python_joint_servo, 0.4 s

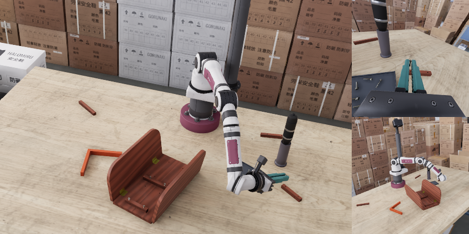R joints -24 80 54 24 114 0, 306 370 61, -70 65 -30, 66 74 6, 6. Camera 1606 227 1195, -79 -16 -59, -25 97 7
arm.servo_j([-0.420, 1.402, 0.947, 0.414, 1.984, -0.001])
arm.gripper.move(0.006)

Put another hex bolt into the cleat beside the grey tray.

arm.servo_j([-0.424, 1.503, 0.833, 0.427, 2.048, 0.032])
arm.gripper.move(0.000)
